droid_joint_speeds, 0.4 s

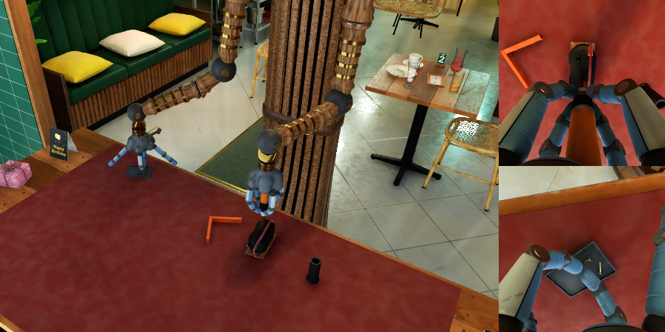R joints 52 2 -9 69 0 -72 -80, 401 -544 23, 0 0 -100, 80 60 0, 5, tips 0 -13 163, 145 0 159, 0 12 163, -146 0 157. L joints 5 -2 -16 99 -1 -96 -24, 518 155 194, 1 0 -100, -82 57 -1, 25, tips 0 24 178, 22 0 178, 0 -21 178, -23 0 178. Torso joints 703. Base. Camera 1623 719 1267, -70 -40 -58, -52 85 4

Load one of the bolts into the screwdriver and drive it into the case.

[0.00, 0.00, 0.00, 0.00, 0.00, 0.00, 0.00, 0.97, 0.000, 0.000, 0.000, 0.000, 0.000, 0.000, 0.000, 0.000, 0.000, 0.000, 0.000, 0.000, 0.00, 0.00, 0.00, -0.05, 0.00, 0.05, 0.00, 0.95, 0.000, 0.000, 0.000, 0.000, 0.000, 0.000, 0.000, 0.000, 0.000, 0.000, 0.000, 0.000, 0.000, 0.000, 0.000, 0.000]
